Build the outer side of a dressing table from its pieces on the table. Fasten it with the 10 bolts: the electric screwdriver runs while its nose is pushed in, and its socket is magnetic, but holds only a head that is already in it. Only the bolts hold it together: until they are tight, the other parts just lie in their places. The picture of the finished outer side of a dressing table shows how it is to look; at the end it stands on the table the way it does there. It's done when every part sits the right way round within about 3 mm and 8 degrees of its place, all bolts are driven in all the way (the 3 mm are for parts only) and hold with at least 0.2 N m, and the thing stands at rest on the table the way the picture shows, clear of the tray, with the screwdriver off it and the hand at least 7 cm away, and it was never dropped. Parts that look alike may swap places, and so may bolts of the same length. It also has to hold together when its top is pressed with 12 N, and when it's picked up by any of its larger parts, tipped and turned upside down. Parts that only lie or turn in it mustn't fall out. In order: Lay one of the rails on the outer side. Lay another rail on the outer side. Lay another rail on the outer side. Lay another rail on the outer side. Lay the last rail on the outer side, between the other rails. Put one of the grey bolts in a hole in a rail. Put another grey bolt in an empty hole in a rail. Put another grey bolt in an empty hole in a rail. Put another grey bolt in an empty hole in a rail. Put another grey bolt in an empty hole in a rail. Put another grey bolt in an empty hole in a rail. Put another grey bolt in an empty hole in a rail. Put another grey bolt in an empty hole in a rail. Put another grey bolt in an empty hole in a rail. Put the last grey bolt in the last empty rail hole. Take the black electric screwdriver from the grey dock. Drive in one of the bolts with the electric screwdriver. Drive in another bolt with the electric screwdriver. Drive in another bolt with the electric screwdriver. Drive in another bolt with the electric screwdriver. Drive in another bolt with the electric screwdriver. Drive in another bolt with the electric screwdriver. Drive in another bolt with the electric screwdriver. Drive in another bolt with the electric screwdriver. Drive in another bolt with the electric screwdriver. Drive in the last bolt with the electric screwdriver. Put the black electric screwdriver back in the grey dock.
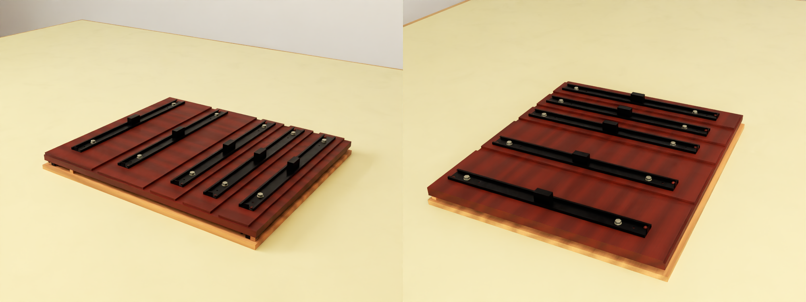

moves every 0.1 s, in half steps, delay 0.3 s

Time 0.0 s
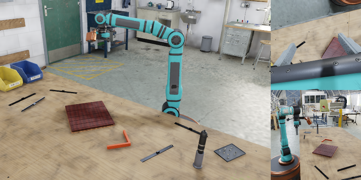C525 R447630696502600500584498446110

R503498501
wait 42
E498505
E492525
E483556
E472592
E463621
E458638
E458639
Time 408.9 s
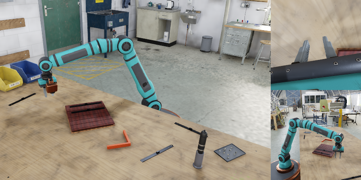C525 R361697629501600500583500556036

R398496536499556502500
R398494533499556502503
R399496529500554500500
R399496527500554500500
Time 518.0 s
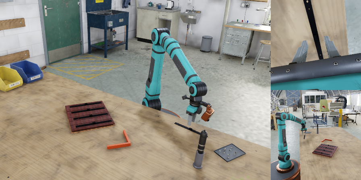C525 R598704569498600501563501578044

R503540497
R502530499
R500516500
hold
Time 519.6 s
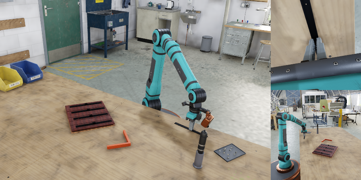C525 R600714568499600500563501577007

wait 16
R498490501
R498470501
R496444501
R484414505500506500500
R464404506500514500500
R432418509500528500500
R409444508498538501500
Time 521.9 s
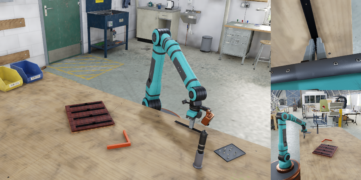C525 R599710568499600500563501577007

R392470508499546501500
R388484505499546501500
R384492503499546502500
R381494502499546502500
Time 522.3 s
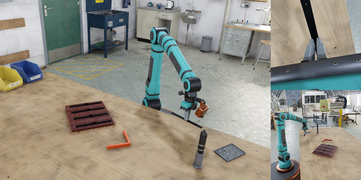C525 R588696569499600500575501566007

R378496508499548502500
R377498511499548502500
R379498513499546502500
R380496511499546502500
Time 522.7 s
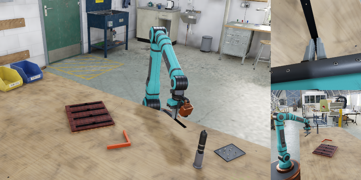C525 R569695569499600500590501543007

R381496509499546502500
R382498507500548502500
R384500507500548502500
R383500509500546502500
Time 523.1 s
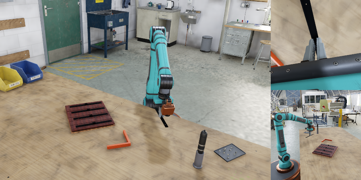C525 R551695571499600500598501520007

R386500509500546500500
R386498509500546500500
R385498505500548502500
R382498503500548502500
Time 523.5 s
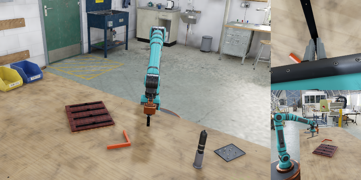C525 R529695572499600500599502489007

R381496506501546502500
R379494509498546501500
R381494508499546503500
R384496508499548503500
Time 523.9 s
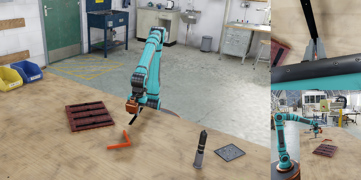C525 R513695572499600501594501465007

R385500508501548502500
R385500512500546500500
R384502512500546500500
R381502510500546500500
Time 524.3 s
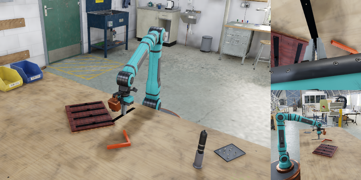C525 R490694574499600501579501438007

R380500508500548503500
R384504508500546503500
R396512507499542502500
R416526505500534500500
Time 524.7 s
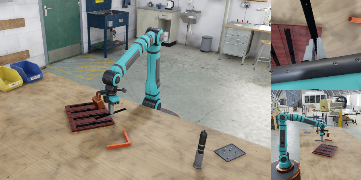C525 R471694575499600501559501419007

R450534502
R478536499
R498528499
R502520501
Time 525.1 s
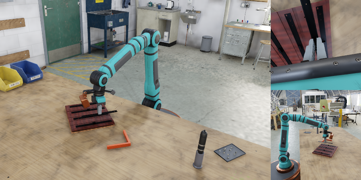C525 R454697576499600501538501408007

R501512503
R501508503
hold
hold
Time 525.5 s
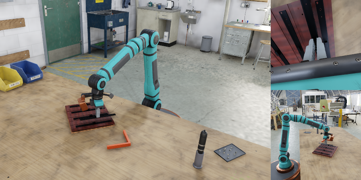C525 R453702576499600501537502407007

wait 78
R499498502
R486502503
R471506503
R459508505
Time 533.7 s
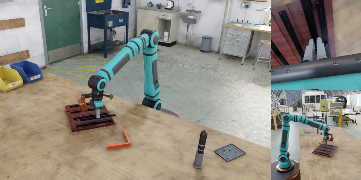C525 R453703576499600501537502407007

R459510505
R466514504
R474518505
R484516502
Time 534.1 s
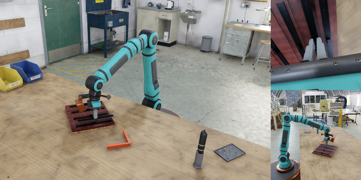C525 R448705576499600501537501407007

hold
hold
hold
hold
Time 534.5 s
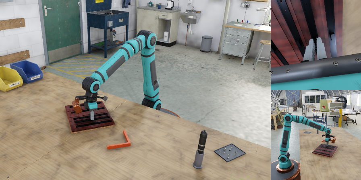C525 R443708577499600501537501407007

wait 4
R501498503
hold
R503500503
R503502503
hold
R501502503
hold
hold
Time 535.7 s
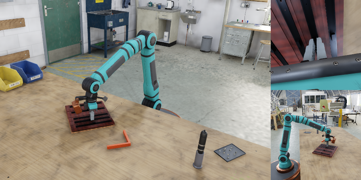C525 R443708577499600501537502407007

R499502502
R501502503
hold
R502498501
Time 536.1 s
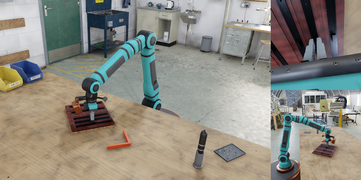C525 R443709577500600501537501407007

hold
hold
hold
hold
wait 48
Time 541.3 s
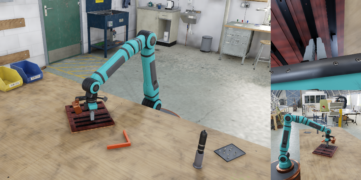C525 R443709577499600501537501407007

hold
hold
hold
hold
hold
R501498503500500500517
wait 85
R504484500
R510466497499498502500
R537454489499496504500
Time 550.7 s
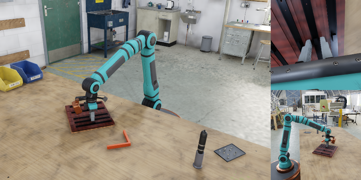C525 R443709578499600501537501407024

R576458476497490507500
R610470467495486511500
R626482464495484513500
R631490462492482512500
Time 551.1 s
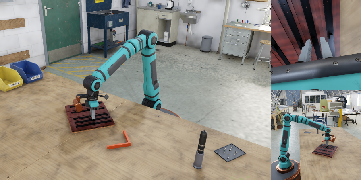C525 R446704576498600501538501407024

R631496463492482512503
R631500463492482512500
R628502465492482511495
R627502467491482511500
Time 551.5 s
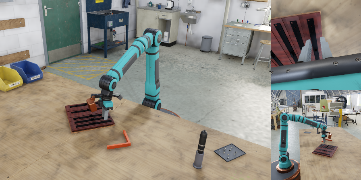C525 R467701570491600497547502412024

R626500467491482511500
R627498466491484511500
R628496462490482510500
R630498463490482510500
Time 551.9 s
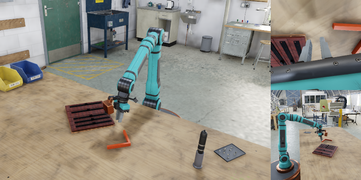C525 R488702564484598492556502417022

R631498459490482510500
R632496460490482510500
R633494458489482509503
R632496460489482509500
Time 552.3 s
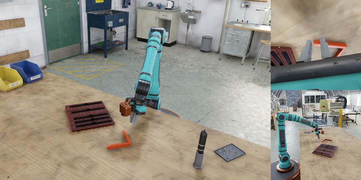C525 R510701558478596485564503423022

R633500460490482507495
R634502461490482507500
R634502460489482508494
R632502461488482508504
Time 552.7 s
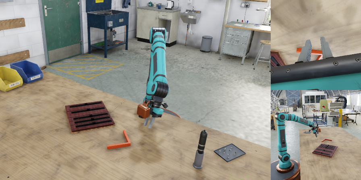C525 R532701550473593477571503430025

R632500462488482508500
R630496460488482507500
R629494460488482507500
R630496461488482507500
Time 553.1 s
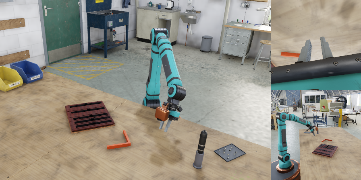C525 R554702544471590468578503437022

R632498461487482506500
R636498462487482506500
R636496464487482506503
R633496462487482505500
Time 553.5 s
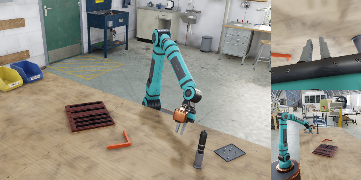C525 R576701536470586459584503446019

R631496460487482505496
R631500460487482505500
R631500461487482504500
R631498463486482504500
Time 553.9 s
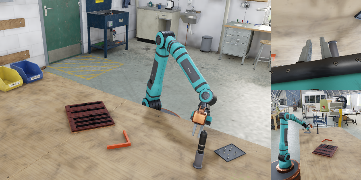C525 R598701530471582450589504454022

R632494462486482504500
R634492462486482503500
R635494461484482504503
R626502466486482503500
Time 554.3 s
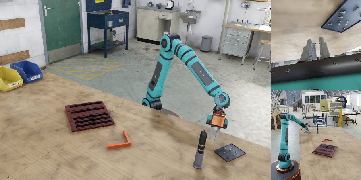C525 R621701523474577441593504463018

R614512469486484502495
R584524479490488501500
R546532487
R517532494
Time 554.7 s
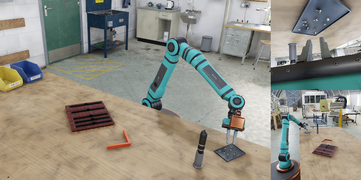C525 R643701516478571433596504473021

R503524497
R500516498
R500508500500498500500
R498504500
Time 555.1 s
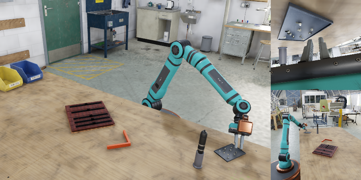C525 R651707513481568430597503476016

hold
hold
hold
hold
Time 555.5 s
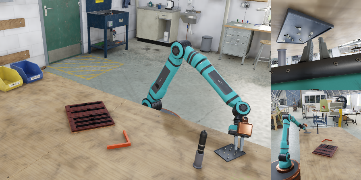C525 R652709513481569430597503477016

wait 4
E500501
E500510
E500526
E500536
E500531
hold
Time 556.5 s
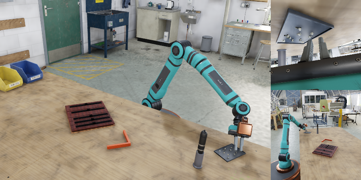C525 R651709513481569430597503477016

hold
hold
hold
hold
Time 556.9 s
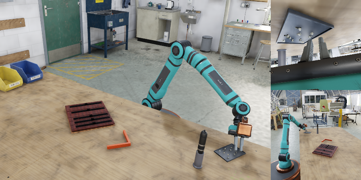C525 R651709513481569430597503477016

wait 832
R499498502500500500503
R497502505501496498500
R495506505501492496497
R494510508503490495500
R494512510503492495500
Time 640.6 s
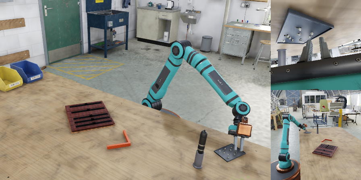C525 R651709513481569430597503477019

R498514509
R499510506
R501506504500498500500
R500502502500498500503
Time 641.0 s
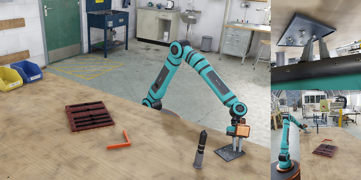C525 R650711514486570430598501482016

hold
R498496502500500500497
hold
R498496502500500500497
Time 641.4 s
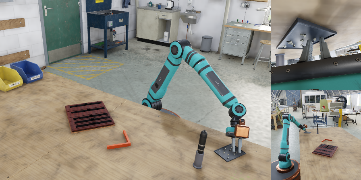C525 R651713514488570430599501483019

hold
R500498502500500500497
hold
R500496502500500500497
